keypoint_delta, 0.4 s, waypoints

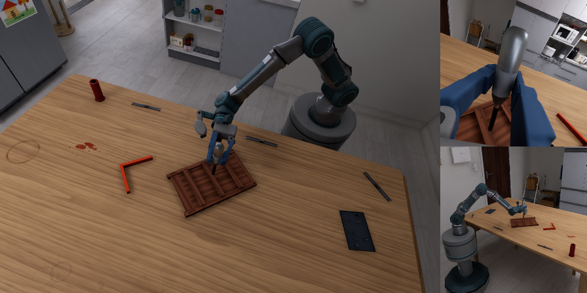R 33 692 480, -21 15 -97, -98 -6 21, 29. Base. Camera 887, 7 79 61, 100 -9 0

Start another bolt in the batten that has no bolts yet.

R449508528394479529456484530 B500500500
